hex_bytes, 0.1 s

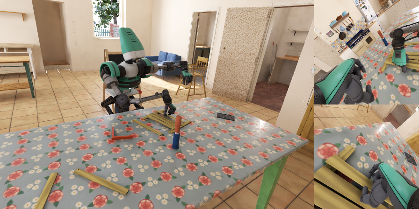R 125 645 1321, -13 98 -15, 65 20 74, 15, tips 17 26 106, 18 67 107, 6 45 63, -10 43 56, -22 42 51. L 271 416 1473, 5 96 -26, -21 27 94, 25, tips 16 -19 106, 17 -74 107, 6 -43 74, -10 -40 66, -21 -39 60. Base. Camera 1424, 2 38 92, 100 -6 0

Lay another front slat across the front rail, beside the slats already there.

7F980A81F8087FD800FF0800800800800800800800800800800800800800800800800800800800800800BE9800800800800800800800800800800800800800800800800800800
